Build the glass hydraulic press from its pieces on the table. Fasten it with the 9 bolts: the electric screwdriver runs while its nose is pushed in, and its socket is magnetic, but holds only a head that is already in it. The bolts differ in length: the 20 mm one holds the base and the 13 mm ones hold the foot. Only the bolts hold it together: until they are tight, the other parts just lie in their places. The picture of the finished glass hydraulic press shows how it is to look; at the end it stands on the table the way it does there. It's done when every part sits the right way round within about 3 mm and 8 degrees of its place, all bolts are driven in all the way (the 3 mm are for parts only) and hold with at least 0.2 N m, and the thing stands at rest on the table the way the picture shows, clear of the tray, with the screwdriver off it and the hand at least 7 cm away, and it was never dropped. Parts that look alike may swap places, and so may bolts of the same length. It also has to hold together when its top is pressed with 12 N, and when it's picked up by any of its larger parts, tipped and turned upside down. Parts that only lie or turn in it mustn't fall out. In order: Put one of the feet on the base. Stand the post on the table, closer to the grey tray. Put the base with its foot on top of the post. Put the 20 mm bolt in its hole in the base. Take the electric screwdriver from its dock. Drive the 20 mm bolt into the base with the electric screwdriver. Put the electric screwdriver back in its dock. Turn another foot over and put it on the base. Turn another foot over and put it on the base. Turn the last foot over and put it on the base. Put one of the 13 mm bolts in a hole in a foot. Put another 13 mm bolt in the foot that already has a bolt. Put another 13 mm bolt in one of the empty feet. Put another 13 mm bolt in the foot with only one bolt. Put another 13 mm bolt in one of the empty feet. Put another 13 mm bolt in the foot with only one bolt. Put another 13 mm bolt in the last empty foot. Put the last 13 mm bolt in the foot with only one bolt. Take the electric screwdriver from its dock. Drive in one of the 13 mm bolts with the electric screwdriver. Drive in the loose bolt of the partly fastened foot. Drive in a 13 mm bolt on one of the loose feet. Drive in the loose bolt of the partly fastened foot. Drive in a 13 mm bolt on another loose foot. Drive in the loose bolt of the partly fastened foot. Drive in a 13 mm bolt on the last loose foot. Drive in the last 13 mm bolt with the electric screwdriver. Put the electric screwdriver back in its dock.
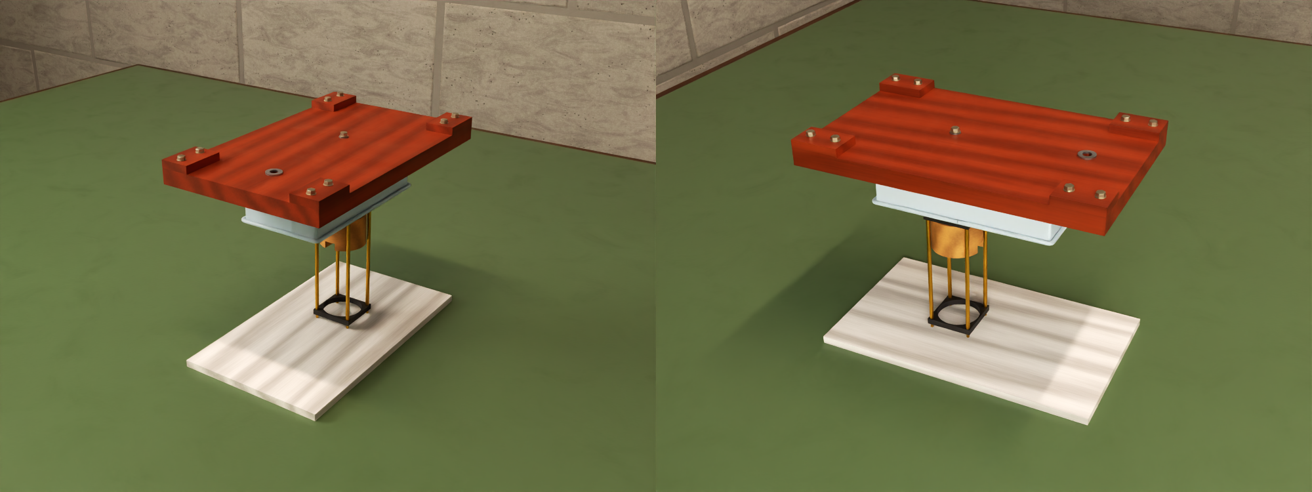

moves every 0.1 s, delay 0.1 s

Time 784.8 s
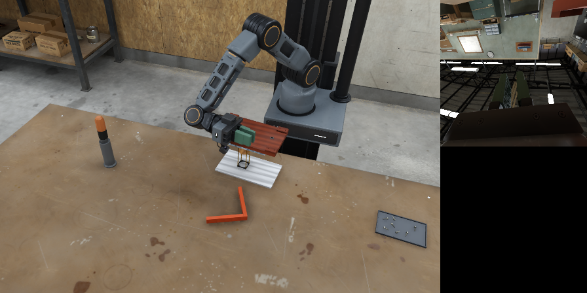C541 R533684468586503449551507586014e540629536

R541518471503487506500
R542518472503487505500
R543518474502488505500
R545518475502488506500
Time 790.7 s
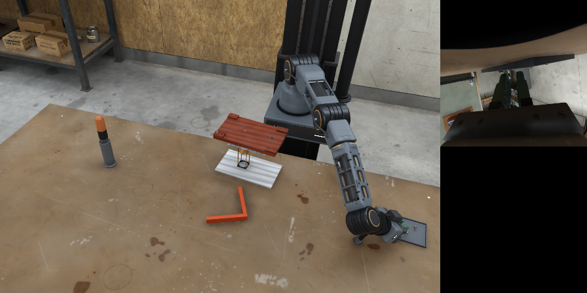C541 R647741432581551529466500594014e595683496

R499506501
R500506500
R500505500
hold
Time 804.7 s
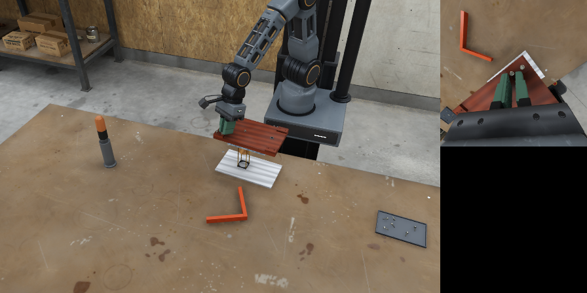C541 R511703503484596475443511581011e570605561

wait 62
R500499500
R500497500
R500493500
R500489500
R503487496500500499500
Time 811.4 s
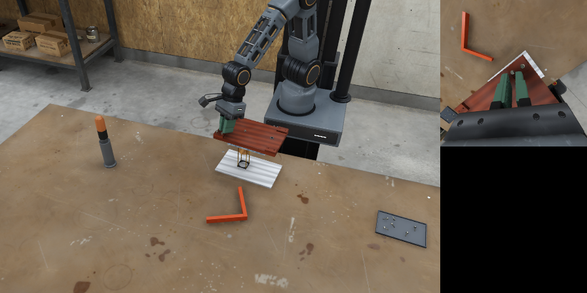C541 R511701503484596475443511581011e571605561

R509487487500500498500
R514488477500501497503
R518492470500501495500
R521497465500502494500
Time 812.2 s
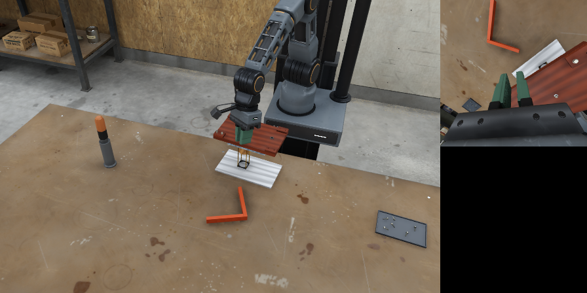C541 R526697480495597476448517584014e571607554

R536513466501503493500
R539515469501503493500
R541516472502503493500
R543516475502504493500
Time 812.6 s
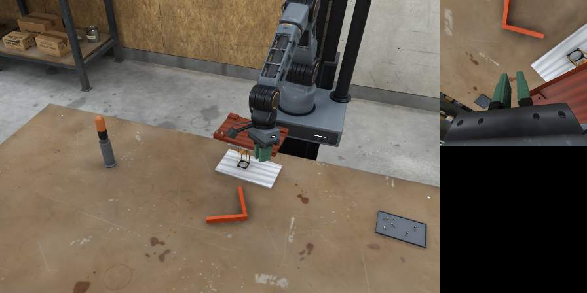C541 R542702466503598479454521586014e570610544

R545517478502504493500
R547517481503504493500
R548517483504504493500
R549517484504504493500
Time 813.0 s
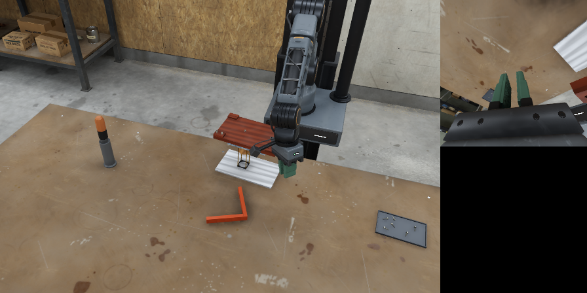C541 R561709457512598483461520590014e573614535

R549518486504504493500
R550517488504505494500
R551517490504505494500
R551516492505505494500
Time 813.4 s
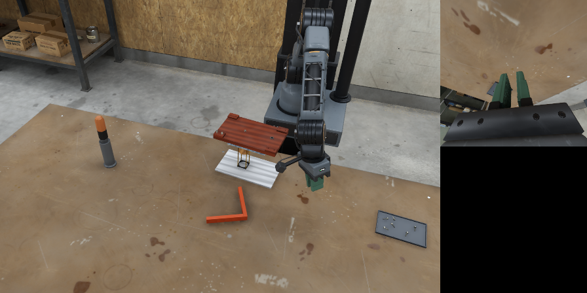C541 R582717451519597488469518593014e578619527

R551515493505505495500
R551514495505505495500
R551514496505505495500
R550514496505505496500
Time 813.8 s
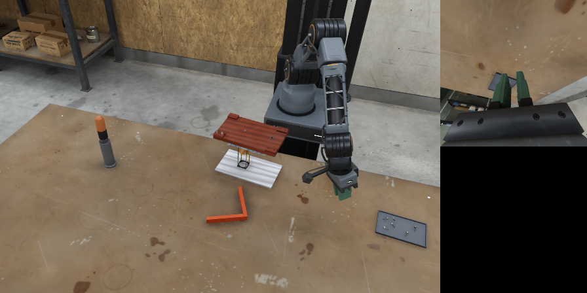C541 R604723448526596494477512597014e586624520

R549514496505505496500
R548514497504505496500
R547514498504505497500
R544514498504505497500
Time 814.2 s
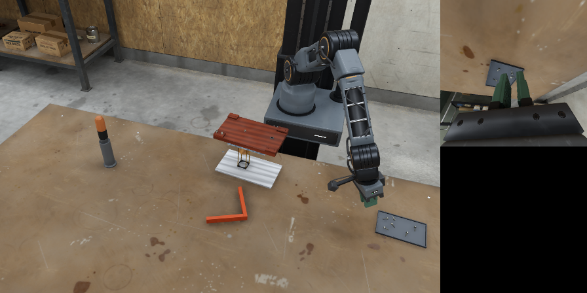C541 R625729447531595499485506599014e595631515

R540515498504505497500
R534515498503504498500
R529515498502503498500
R520515498502503499500
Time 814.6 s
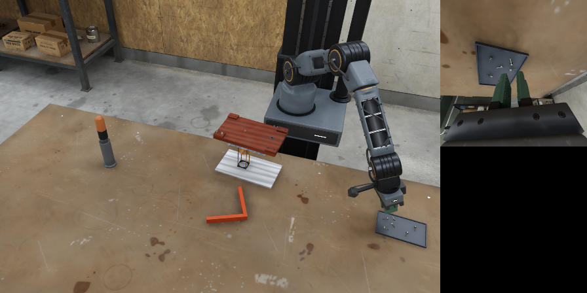C541 R642736446533594502491501600014e603638511

R509515499
R502513500
R500511500
R500507499
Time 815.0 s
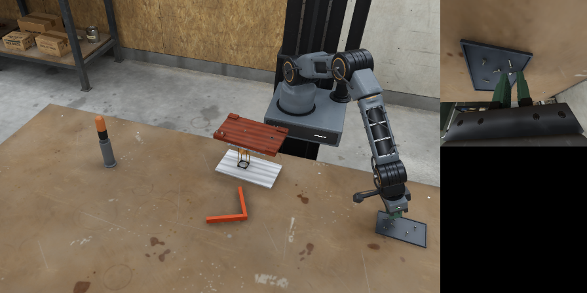C541 R646742445534594503493500600014e606644508

hold
R499501500
hold
hold
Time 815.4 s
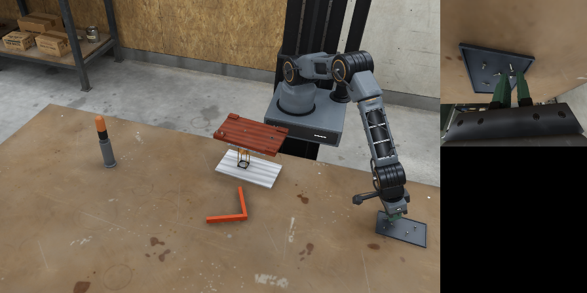C541 R645743445534594502493500600014e607645508

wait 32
R500502500
R500505501
R500506501
R500505500
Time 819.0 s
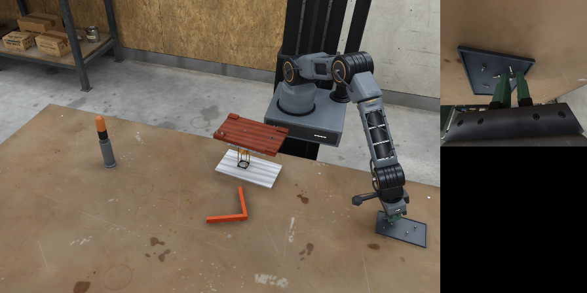C541 R645745445534594502493500600014e607645507

R500503500
hold
hold
R500500500500500500486
hold
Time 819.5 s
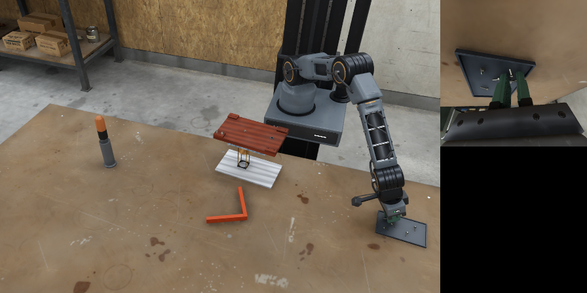C541 R645745445534594502493500600014e607646507

hold
hold
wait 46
R500499500
R500497500
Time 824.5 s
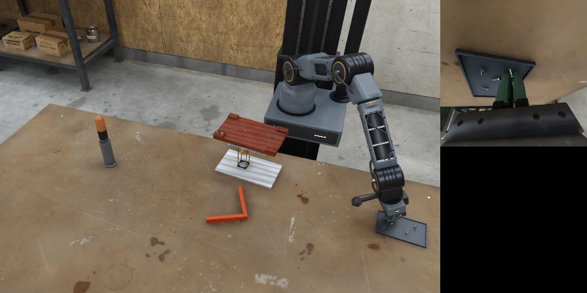C541 R645745445534594502493500600006e607646507

R500493500
R500490501
R496487501500500499500
R489484501500501498500
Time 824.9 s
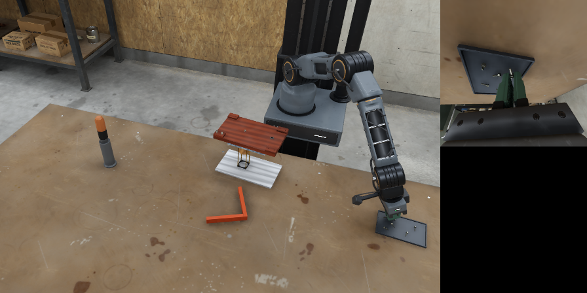C541 R645743445534594502493500600006e607644508

R481481500500503496500
R475480500500504495500
R470479501499504494500
R466478501499505494500
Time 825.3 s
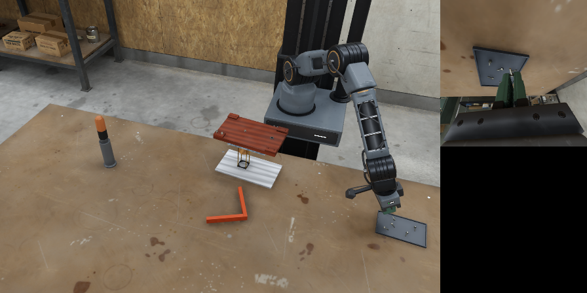C541 R638735446539592501497501600006e601638510

R463477501499506493500
R461477502498506493500
R459476503498506492500
R457476505498506492500
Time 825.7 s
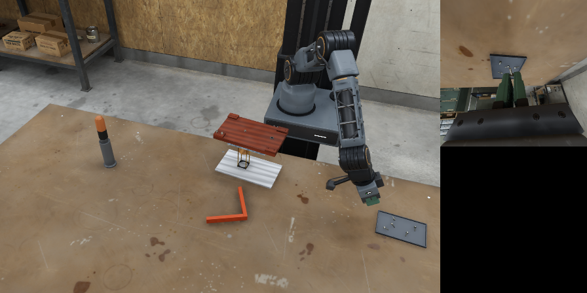C541 R623726446548588495505503600006e591629515

R456477506497507492500
R456477507497508491500
R455476508497508491500
R454476509496508491500
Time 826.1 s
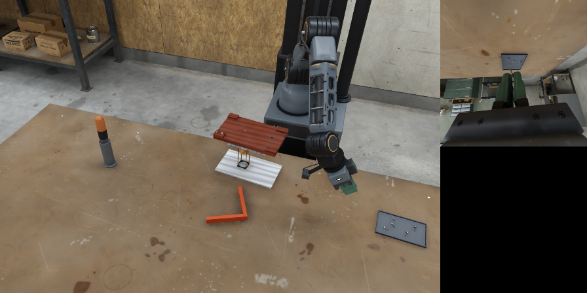C541 R604715449557581485517506598006e580622522

R455476511496508491500
R455477513496508490500
R456479515495509490500
R456480518494509490500
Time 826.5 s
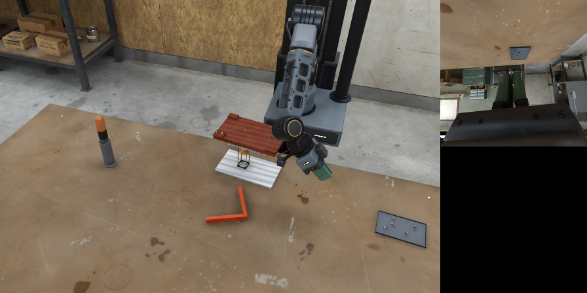C541 R585705454566571473529509595006e571617530

R459481520494509490500
R460482522494510490500
R461482524493510490500
R461483526493510489500
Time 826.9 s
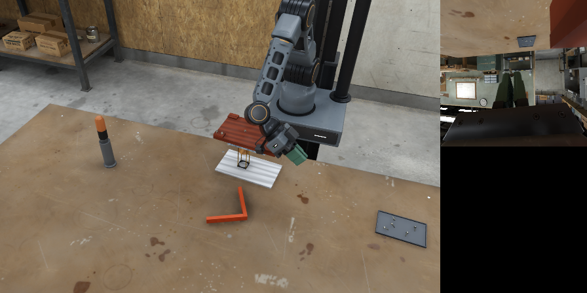C541 R567697462570557457544512589006e564614539

R462484529492510489500
R463485531492511489500
R466486534492511490500
R467488536492511490500
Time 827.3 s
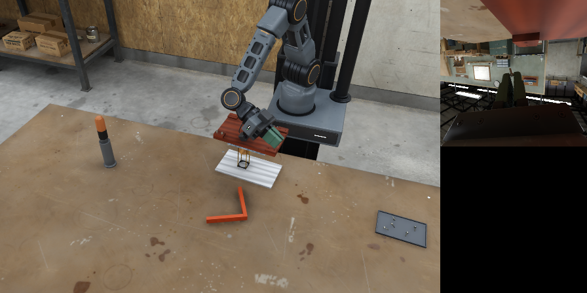C541 R550690475570540441560514579006e559612548

R469489538491511489500
R470490539491511489500
R472491539491511489500
R474493539492511490500
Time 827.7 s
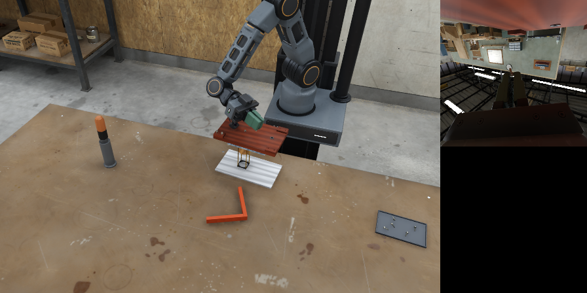C541 R536685491563521425574513566006e554611556

R476495540492511490500
R478497540492511490500
R480500539491510490500
R481504537492510491500
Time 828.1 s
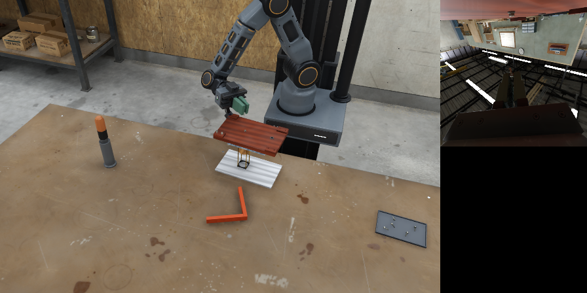C541 R526682508551502414586509551006e549612564

R483508534493509491500
R486512531493508492500
R489515526493507493500
R491517521494505495500
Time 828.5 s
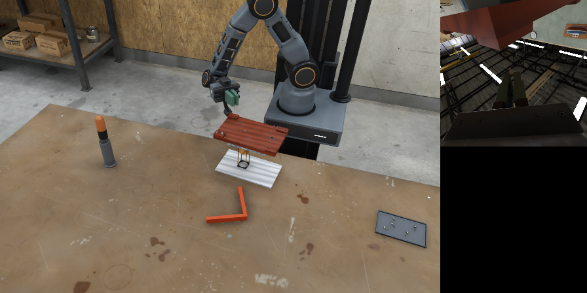C541 R519685523537486408593503537006e540617571

R495517513497503497500
R498516505
R500513501
R500510500
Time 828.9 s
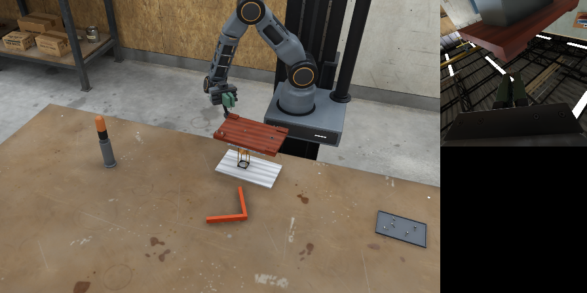C541 R516692530531479407595500532006e532623575

R500506500
hold
hold
hold
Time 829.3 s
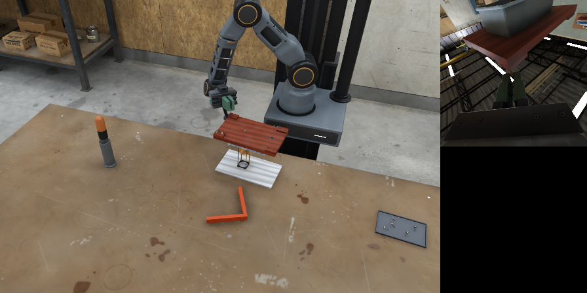C541 R516694530532480407595500532006e530625575

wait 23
R500502499
R500504499
R499505499
R500505500
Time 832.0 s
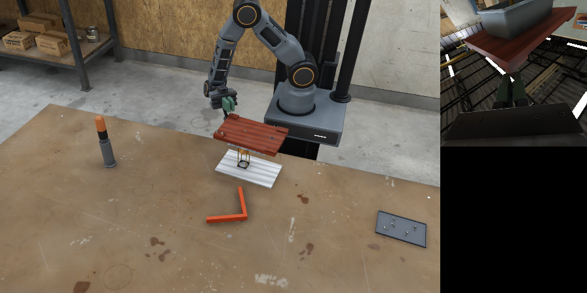C541 R516696529532480407595500532006e529626575

R500504500
hold
hold
hold
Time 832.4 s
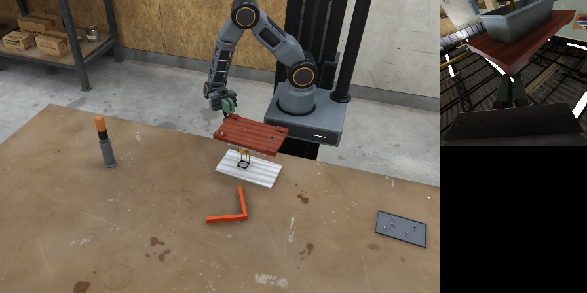C541 R516697529532480407595500532006e528627575

hold
R500501500
R500502500
R500503500500500500515
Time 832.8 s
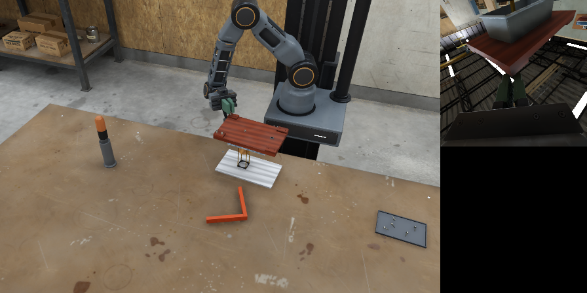C541 R516697529532480407595500532006e528627575

R500502500500500500504
hold
hold
hold
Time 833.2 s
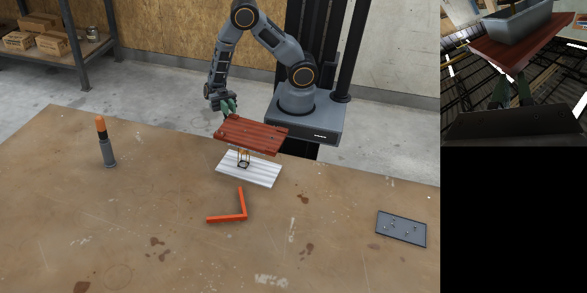C541 R516698529532480407595500532021e527628575

hold
hold
hold
hold
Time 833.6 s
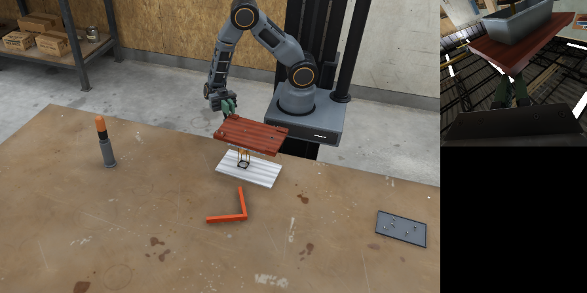C541 R516698529532480407595500532010e527628575

hold
hold
hold
hold
